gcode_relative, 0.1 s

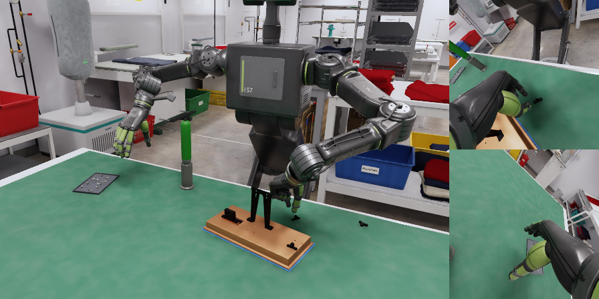R 411 -310 136, 0 0 -100, 100 0 0, 96, tips 15 -12 123, 21 106 124, 4 106 125, -13 107 122, -28 104 102. L 380 221 49, -13 9 -99, 62 78 -1, 5, tips 15 -32 124, 16 -61 125, 6 -44 74, -10 -40 66, -21 -39 59. Base. Camera 1268 457 562, -83 -43 -36, -46 89 1

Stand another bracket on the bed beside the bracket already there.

T2 G91 G1 X0.0 Y0.0 Z0.0 A0.0 B0.0 C0.0 S5.5
